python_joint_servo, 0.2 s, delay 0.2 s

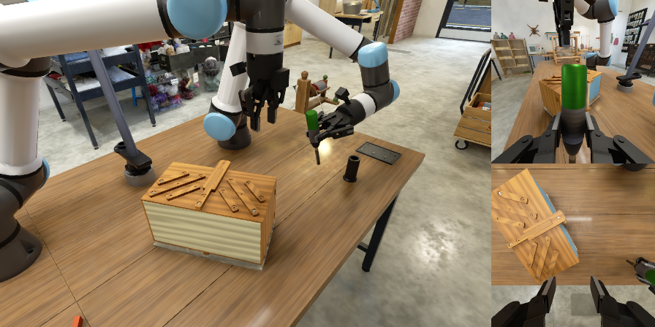R joints 43 27 57 84 90 43, 467 144 338, 0 0 -100, 0 100 0, 51. L joints -31 18 100 47 49 11, 502 342 231, -28 -93 -25, -96 29 -2, 31. Camera 854 -306 619, -58 58 -57, 72 70 -3
right.servo_j([0.752, 0.478, 0.995, 1.466, 1.573, 0.756])
right.gripper.move(0.051)
left.servo_j([-0.535, 0.317, 1.742, 0.826, 0.861, 0.200])
left.gripper.move(0.031)

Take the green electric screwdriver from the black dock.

right.servo_j([0.829, 0.672, 0.734, 1.404, 1.570, 0.832])
left.servo_j([-0.482, 0.345, 1.924, 0.802, 0.684, 0.068])
left.gripper.move(0.021)
